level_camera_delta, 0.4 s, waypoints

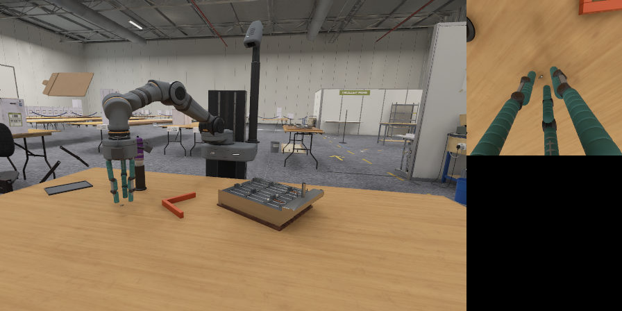R -365 291 715, 0 100 0, 98 0 -19, 34. Base. Camera 1086, 0 19 98, 100 -2 0

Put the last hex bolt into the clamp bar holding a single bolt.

R500502500500500500500 B500500500
